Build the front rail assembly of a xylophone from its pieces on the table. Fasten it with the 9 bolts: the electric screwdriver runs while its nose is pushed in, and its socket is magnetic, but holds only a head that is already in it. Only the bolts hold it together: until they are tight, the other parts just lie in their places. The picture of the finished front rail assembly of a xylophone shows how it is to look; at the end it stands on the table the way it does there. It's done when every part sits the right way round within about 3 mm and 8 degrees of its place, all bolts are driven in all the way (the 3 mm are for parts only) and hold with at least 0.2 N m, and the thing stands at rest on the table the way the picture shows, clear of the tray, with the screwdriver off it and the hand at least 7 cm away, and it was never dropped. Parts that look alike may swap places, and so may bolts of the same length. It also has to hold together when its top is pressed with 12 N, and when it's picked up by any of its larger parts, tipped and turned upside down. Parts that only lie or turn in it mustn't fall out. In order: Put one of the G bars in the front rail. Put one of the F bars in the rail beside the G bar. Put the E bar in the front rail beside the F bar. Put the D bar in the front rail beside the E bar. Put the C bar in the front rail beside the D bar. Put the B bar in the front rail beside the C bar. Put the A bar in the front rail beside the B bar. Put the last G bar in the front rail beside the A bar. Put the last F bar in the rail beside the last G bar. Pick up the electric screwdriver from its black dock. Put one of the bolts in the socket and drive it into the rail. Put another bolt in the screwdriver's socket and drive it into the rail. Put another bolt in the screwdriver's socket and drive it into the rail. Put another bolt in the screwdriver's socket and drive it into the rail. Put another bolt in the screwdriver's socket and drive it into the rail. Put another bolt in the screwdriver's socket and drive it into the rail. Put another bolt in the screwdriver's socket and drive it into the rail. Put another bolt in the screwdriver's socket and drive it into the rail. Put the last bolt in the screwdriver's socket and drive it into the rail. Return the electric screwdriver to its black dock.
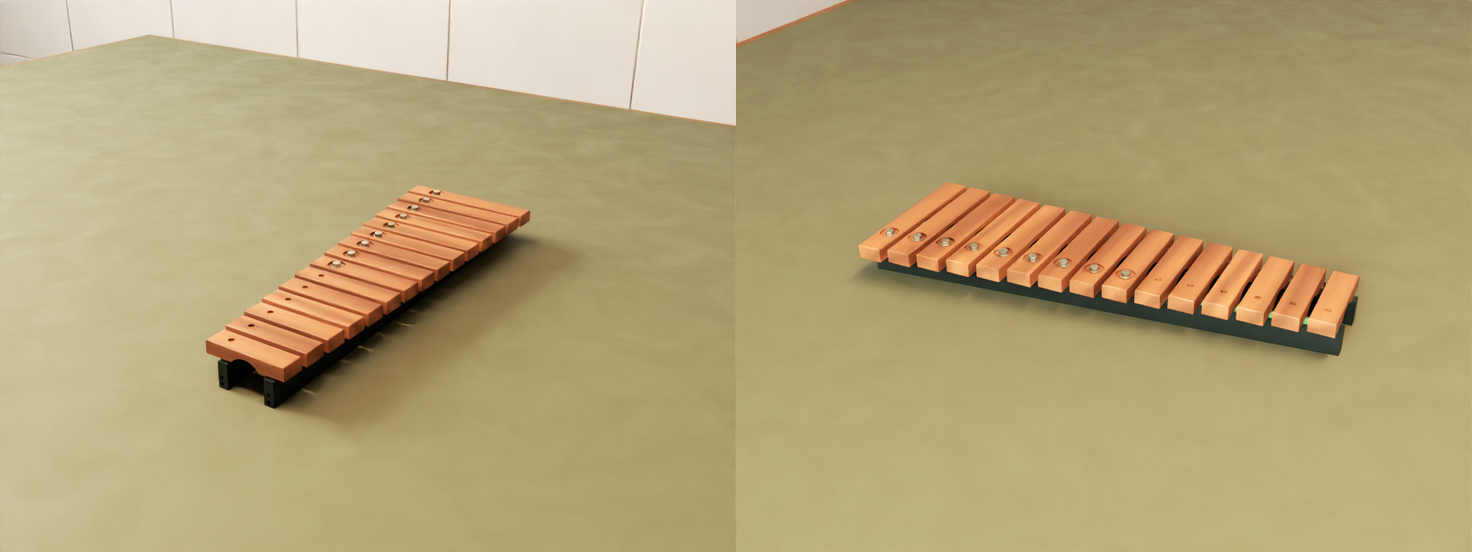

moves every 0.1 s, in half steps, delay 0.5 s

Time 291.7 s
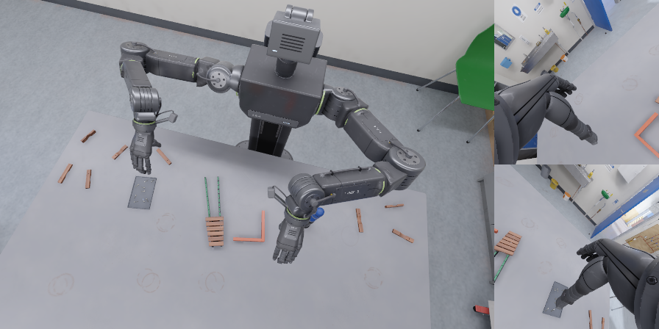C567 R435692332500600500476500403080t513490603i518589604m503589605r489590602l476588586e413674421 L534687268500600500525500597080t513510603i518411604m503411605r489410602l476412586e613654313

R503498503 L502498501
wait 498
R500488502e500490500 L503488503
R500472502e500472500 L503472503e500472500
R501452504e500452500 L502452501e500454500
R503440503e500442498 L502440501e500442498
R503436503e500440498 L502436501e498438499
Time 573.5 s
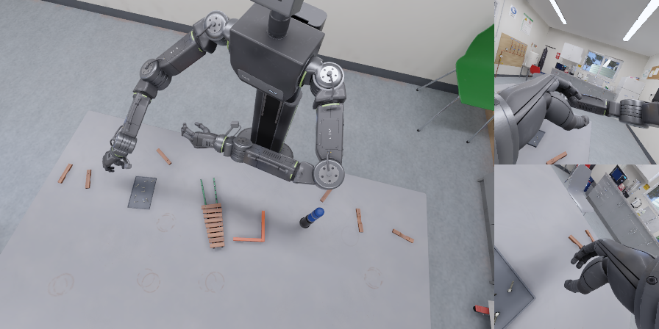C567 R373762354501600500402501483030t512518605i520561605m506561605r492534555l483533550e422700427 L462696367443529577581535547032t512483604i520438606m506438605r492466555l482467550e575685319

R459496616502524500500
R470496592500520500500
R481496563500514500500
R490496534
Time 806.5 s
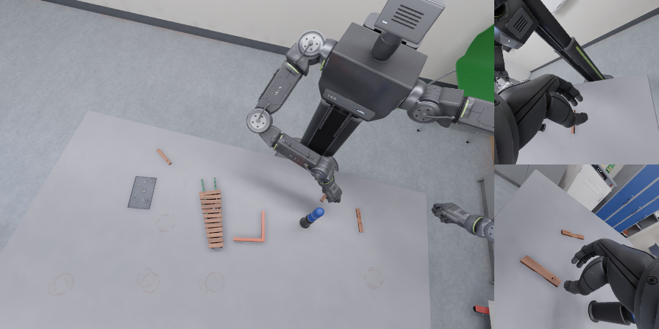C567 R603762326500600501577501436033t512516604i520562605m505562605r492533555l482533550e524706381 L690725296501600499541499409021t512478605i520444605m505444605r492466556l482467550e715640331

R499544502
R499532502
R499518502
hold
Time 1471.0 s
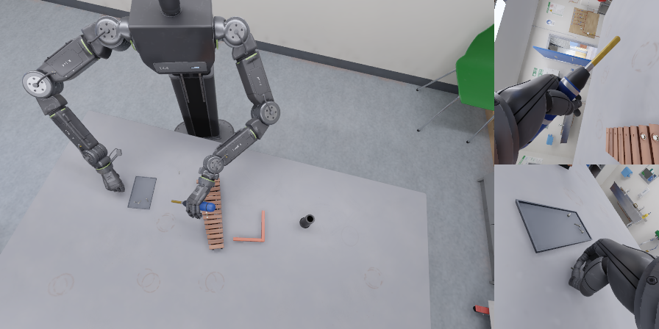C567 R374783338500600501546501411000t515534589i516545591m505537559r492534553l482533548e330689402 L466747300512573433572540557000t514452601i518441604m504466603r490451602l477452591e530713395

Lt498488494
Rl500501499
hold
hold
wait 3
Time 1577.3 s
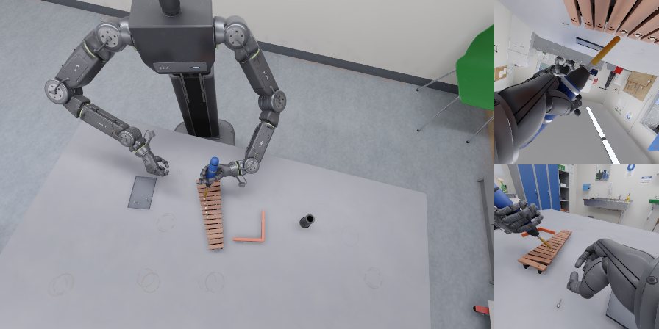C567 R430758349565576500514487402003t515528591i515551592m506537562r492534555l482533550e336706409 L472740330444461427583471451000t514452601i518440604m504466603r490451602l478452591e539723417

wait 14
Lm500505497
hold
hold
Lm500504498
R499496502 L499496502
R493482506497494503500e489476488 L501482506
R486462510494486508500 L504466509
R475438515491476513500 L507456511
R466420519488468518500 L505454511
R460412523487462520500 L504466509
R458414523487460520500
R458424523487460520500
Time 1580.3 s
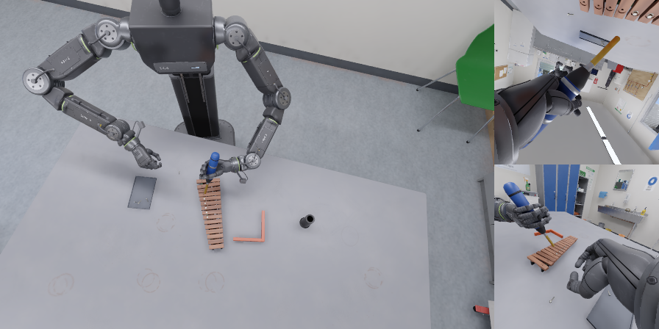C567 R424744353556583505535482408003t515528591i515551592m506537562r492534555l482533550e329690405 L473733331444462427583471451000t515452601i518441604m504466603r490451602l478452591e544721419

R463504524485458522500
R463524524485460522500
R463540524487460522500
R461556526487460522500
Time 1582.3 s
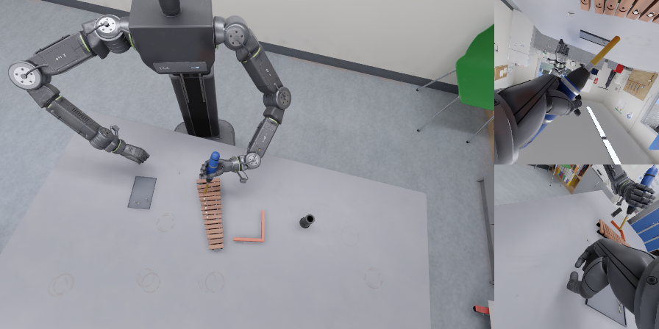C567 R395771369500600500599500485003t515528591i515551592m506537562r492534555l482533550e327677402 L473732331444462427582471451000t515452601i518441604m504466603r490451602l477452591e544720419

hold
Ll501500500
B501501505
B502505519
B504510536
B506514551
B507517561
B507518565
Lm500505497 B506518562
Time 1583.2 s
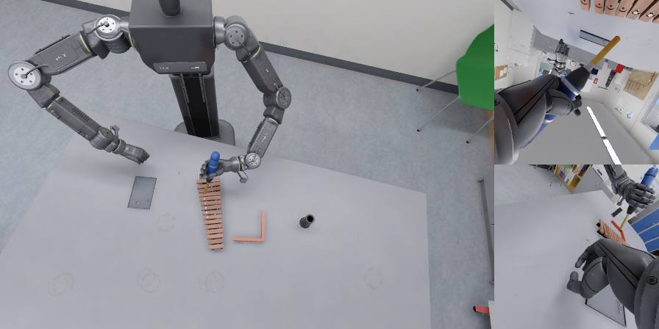C567 R395771369500600500599500485003t515528591i515551592m506537562r492534555l482533550e328677401 L473732331444462427583471451000t514452601i518441604m504466603r490451602l477452590e545721420

B505515553
B504511539
B502505521
L494496500m500504498
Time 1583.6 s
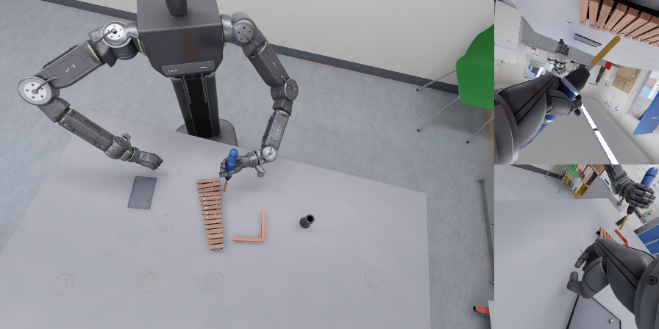C567 R414771360500600500600500499003t515528591i515551592m506537562r492534555l482533550e343677383 L496732335455462420589471464000t514452601i518441604m504466603r490451602l478452590e555721432

hold
hold
Ll499500500
hold
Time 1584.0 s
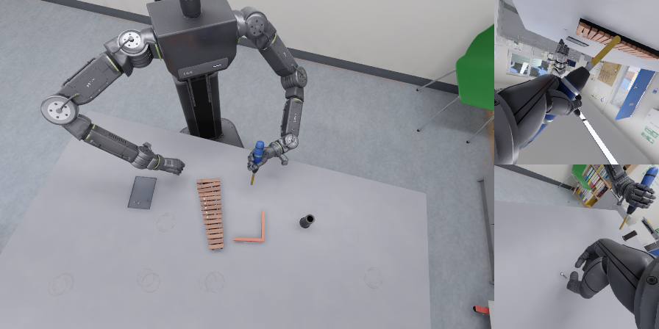C567 R437771355499600500599501515003t515528591i515551592m506537562r492534555l482533550e362677367 L522732343468461414593471478000t514452601i518441604m504467602r490451602l478452590e564720448

hold
Lt498488494l500501500
hold
Ll501501500
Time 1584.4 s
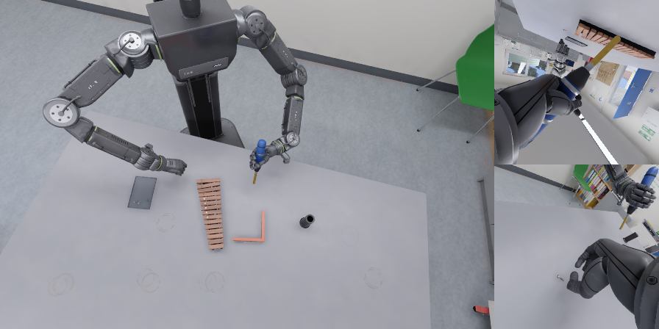C567 R437771355500600500599500516003t515528591i515551592m506537562r492534555l482533550e363677366 L523732344469462413593471479000t514452601i518441604m504466603r490451602l478452590e565720449

hold
hold
hold
hold
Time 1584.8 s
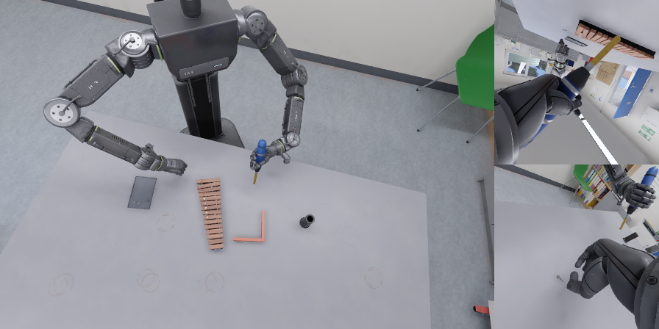C567 R438771355500600500599500516003t515528591i515551592m506537562r492534555l482533550e363677366 L523732344469462413593471479000t514452601i518441604m504466603r490451602l477452590e565721449

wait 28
R499510502
R497528503
R494546501
R492554500500502500500
R494550500
R496540501
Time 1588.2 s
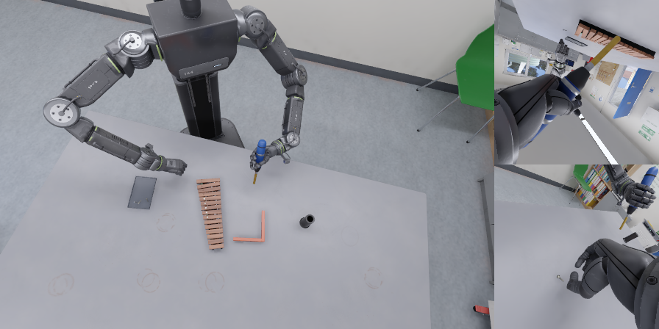C567 R438771355500600500599500516003t515528591i515551592m506537562r492534555l482533550e363677366 L523732344469462413593471479000t514452601i518441604m504466603r490451602l477452590e565720449

R499526502
hold
R499504502
Ri500499500
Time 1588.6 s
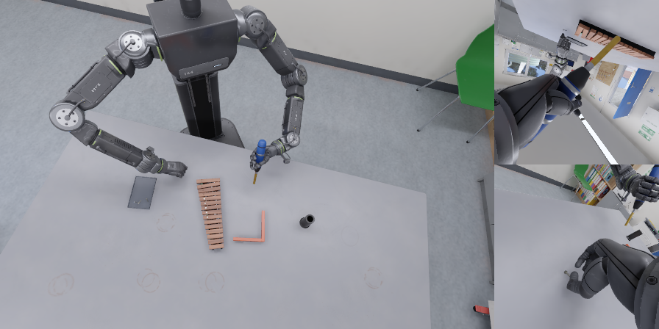C567 R437778355500600501599500516003t515528591i515551592m506537562r492534555l482533550e365681365 L523732344469462413593471479000t514452601i518441604m504466603r490451602l477452590e565720449

Rt500501500
hold
Rt500501499i500499499
Rt501504498i501496498m500500499r500500499l500500499
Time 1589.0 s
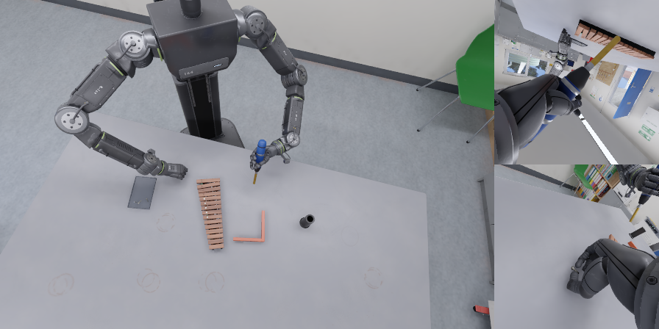C567 R436783355500600501599500515003t515528591i515551592m506537562r492534555l482533550e367685365 L523732344469462413593471479000t514452601i518441604m504466603r490451602l477452590e565720449

Rt501507497i501493497m500500497r500500497l500500498
Rt501507497
Ri501495498m500500497l501500498
Rt500502500i500498500m500500497r500500498l501500498
Rr500500498 Lm500505497
Rt499501500i500499500m500500497r500500498l500500498
Rt499500500r500500498l500500498
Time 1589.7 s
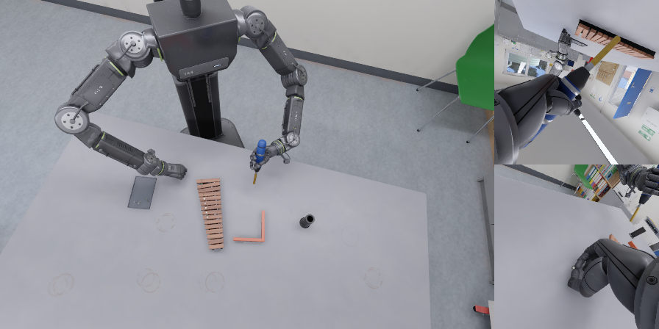C567 R436783355500600501599500515000t515533589i516546589m506537561r492534554l482533549e367685365 L523732344469462413593471479000t514452601i518441604m504466603r490451602l477452590e565721449

Rt500499500i500501500r500501499l500501499
Rt500499501m500500501l500501500 Lm500504498
Ri500500501m500500502r500501501
Rt500499501i500501501m500500503r500500502l500500502
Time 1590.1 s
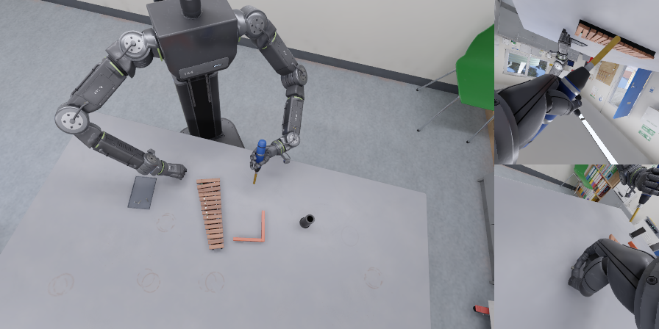C567 R436783355500600501599500515000t515534589i516545590m506537557r492534551l483533547e367685365 L523732344469462413593471479000t514452601i518441604m504467602r490451602l477452590e565720449

Rm500500503r500500503
Rt500499500l500499502
Rm500500502
Rt499498501i499502501m500500503r499500502l500500501
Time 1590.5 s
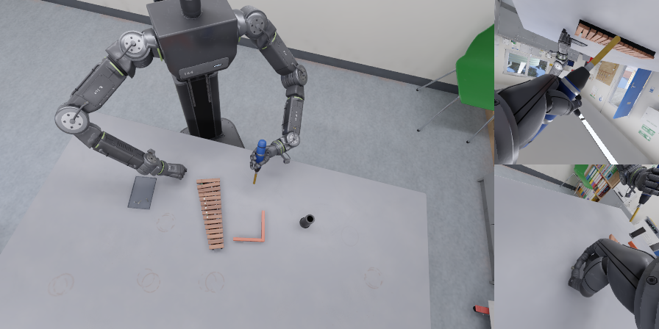C567 R436783355500600501599500515000t515533589i516546590m506537556r492534550l482534546e367685365 L523732344469462413593471479000t514452601i518441604m504467602r490451602l477452590e565721449

R500500502t500499501l500500501
R500498502i499503501l500500501
Rt500499500r500500501l500500501
hold
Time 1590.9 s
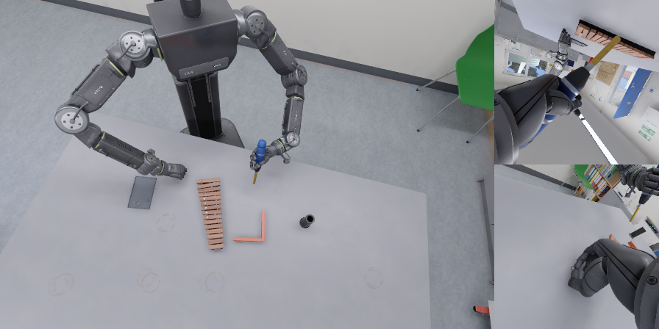C567 R436783355500600501599500515000t515532590i516546591m506537559r492534553l482533548e367685365 L523732344469462413593471479000t514452601i518441604m504466603r490451602l477452590e565720449

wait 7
R500500502t500504500i500496501
R500502502t500505500
R499504502i501495500
Rt500504500i500496500
Rt500501499i500498499
Rt501502498i501497498m500500497r500500498l501500498
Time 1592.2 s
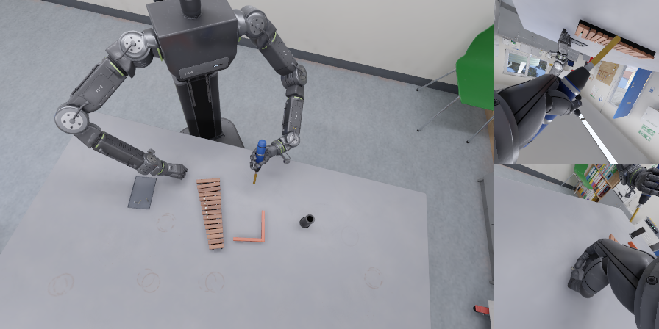C567 R436783355500600501599500515000t514530590i515549591m506537562r491534555l482533550e367685365 L523732344469462413593471479000t514452601i518441604m504466603r490451602l477452590e565721449

hold
R499504502t501503498i501496498r500500498
Ri500496499m500500497r500500498l500500498
Rt500503499r500500498
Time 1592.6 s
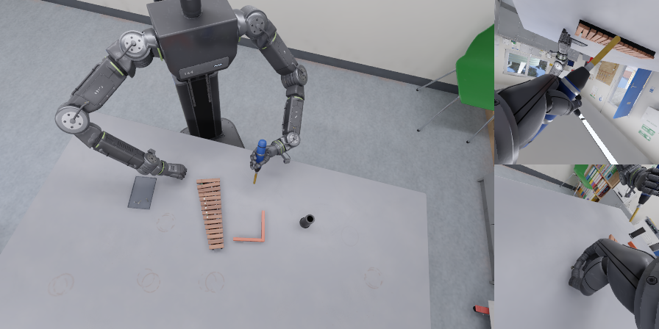C567 R437783355500600500599500515000t514534591i516545592m506537562r491534555l482533550e367685365 L523732344469461413593471479000t514452601i518441604m504466603r490451602l477452590e565720449

Rm500500497r500500498l500500498
Rr500500498
Rm500500498r500500498l500501498
Rr500501498
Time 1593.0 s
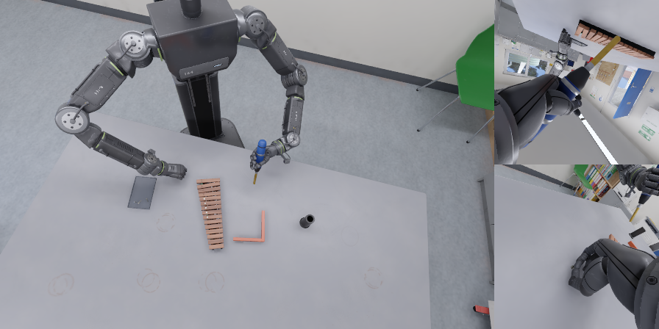C567 R436783355500600501599500515000t515534590i516545591m506537559r492534553l482533548e367685365 L523732344469462413593471479000t514452601i518441604m504466603r490451602l477452590e565721449

hold
hold
hold
hold
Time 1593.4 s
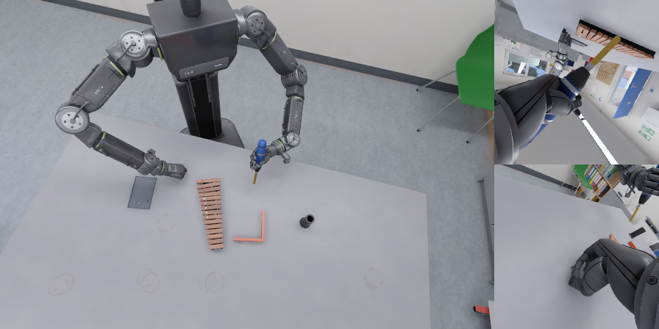C567 R436783355500600501599500515000t515534590i516545591m506537556r492534550l482533545e367685365 L523732344469462413593471479000t514452601i518441604m504466603r490451602l477452590e565721449

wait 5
R499502502502500501500
R499502502509500502500
R498500500517500504500
R498498499526500504500
R500496498530500505500
R499492496530500505500
R500488498532500504500 L493498506
R501482496534500506500 L473496517495504497500
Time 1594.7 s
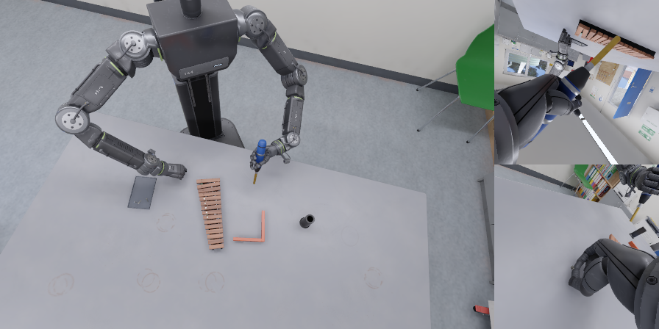C567 R437783355499600502599500515000t515534590i516545591m506537555r492535549l482534544e367685365 L523732344469462413593471479000t514452601i518441604m504466603r490451602l477452590e565721449

R499474496539502507500 L448496532488508495500
R497466495541506508500 L424498549483514492500
R491460496540512510500 L406500559481516490500
R484456496536520513500e504484491 L397498566479518489500
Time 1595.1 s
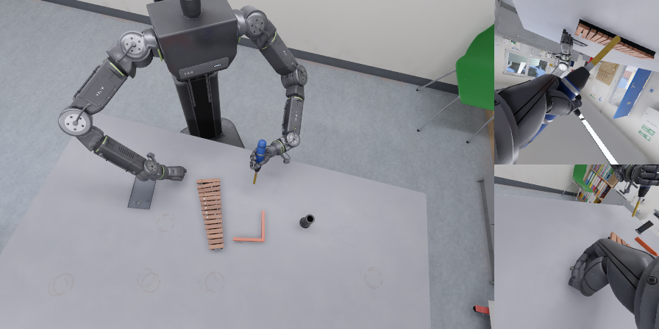C567 R436783355497598519599500516000t515534590i516544592m506537555r492535549l482534544e369687364 L523732344469462413593471479000t514452601i518441604m504466603r490451602l477452590e565721449

R479454497531526517500 L394496569476518488500
R474452496527532518500 L394496569476518488500
R472452495523534519500 L393496567477518489500
R474456496521530517500 L393496565477518489500
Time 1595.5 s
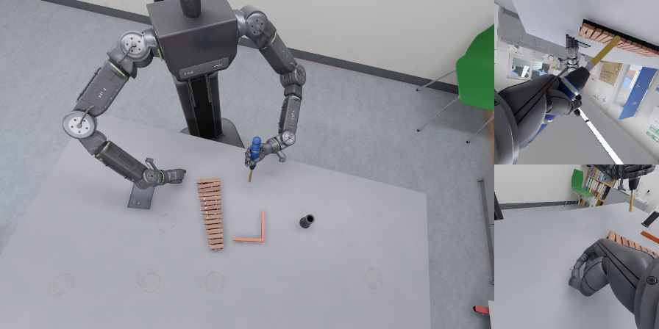C567 R436779355494592540599501514000t515534590i516544592m506537555r492535549l482534544e372688362 L516732348464458417592468477000t514452601i518441604m504466603r490451602l477452590e563722451

R479464497516526514500 L391498565479518489500
R487476499511516510500 L391500567478520487500
L392500569478520487500
L392498569476520488500
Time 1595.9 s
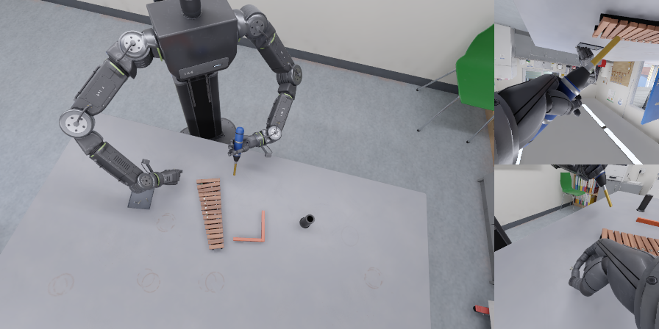C567 R433771354493581558600508501000t515534590i516544592m506537555r492535549l482534544e371685362 L498732359454450427587458473000t514452601i518441604m504466603r490451602l477452590e560725455

L391494567477518489500
L391494565477518489500
L391494565478518487500
L393496567478518487500
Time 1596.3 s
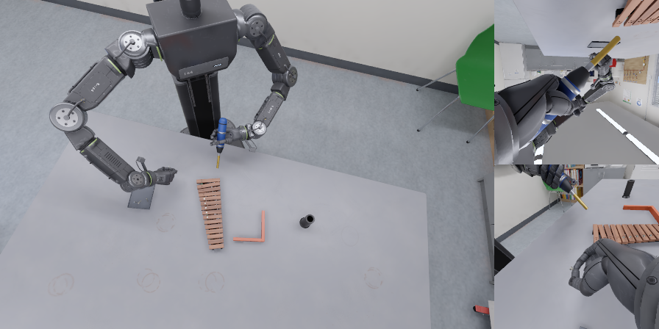C567 R429764353496574567598517486000t515534590i516544592m506537555r492535549l482534544e367681364 L478732371443444440581449471000t514452601i518441604m504466603r490451602l477452590e555728457

L397496566478518487500
L404498562479518489500
L417500554483516490500
L447502534490510492500
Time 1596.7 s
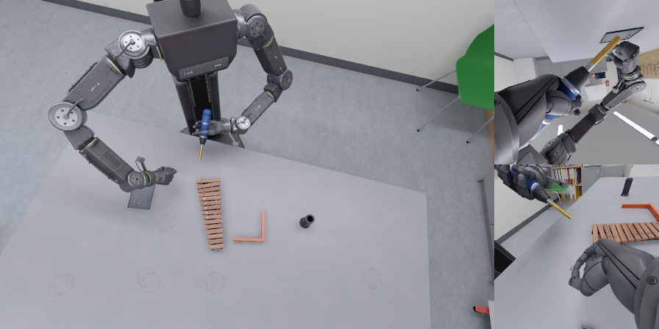C567 R429764353496574568597518486000t515534590i516544592m506537555r492535549l482534544e367680364 L459731382434440454575440471000t514452601i518441604m504466603r490451602l477452590e550732456

L476500519
L493500506499502496500
hold
L500498502
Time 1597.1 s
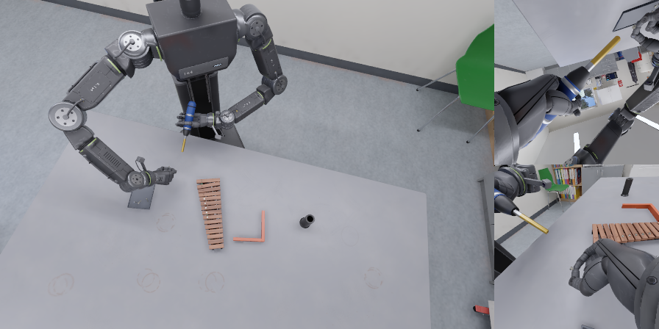C567 R429764353496574568597518486000t515534590i516544592m506537555r492535549l482534544e367681364 L443731392427440467568433472000t514452601i518441604m504466603r490451602l477452590e544734452

hold
hold
hold
hold
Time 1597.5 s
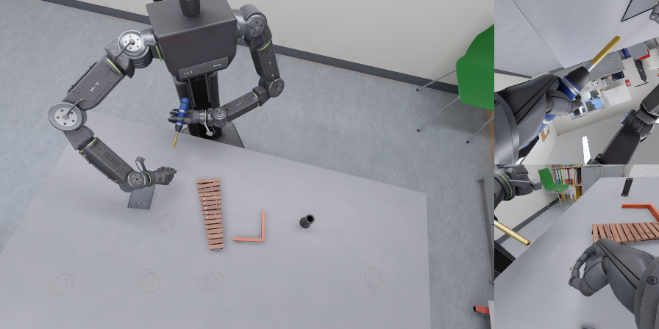C567 R429764353496574568597518486000t515534590i516544592m506537555r492535549l482534544e367681364 L434731398424440475564428473000t514452601i518441604m504466603r490451602l477452590e541735450

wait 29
Ll499500500
hold
hold
Ll501501500
hold
hold
L500498502500500498500
L496506491498504490500
L488514476496506483500e505486441
L481524459493510473500
L477530450493514465500
L476532446492514463500
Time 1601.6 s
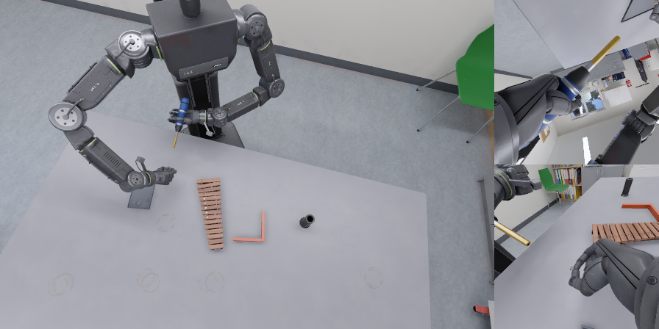C567 R429764353496574568597518486000t515534590i516544592m506537555r492535549l482534544e367681364 L434731398423441476564428473000t514452601i518441604m504466603r490451602l477452590e541735449

L476530448493512467500
L483524457496508476500
L488516468
L495510481
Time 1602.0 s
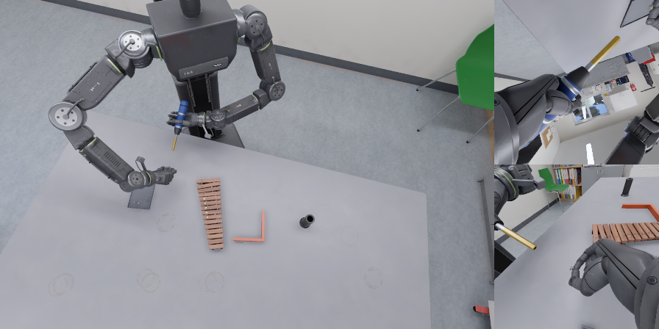C567 R429764353496574568597518486000t515534590i516544592m506537555r492535549l482534544e367681364 L432734394418447479557423473000t514452601i518441604m504466603r490451602l477452590e542733442

hold
R500496502
hold
hold
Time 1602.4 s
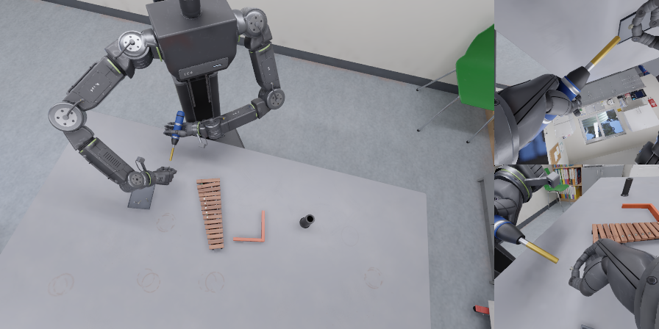C567 R429764353496574568597518486000t515534590i516544592m506537555r492535549l482534544e367681364 L427740386408462488540413472000t514452601i518441604m504466603r490451602l477452590e539728426

hold
hold
hold
L500498502
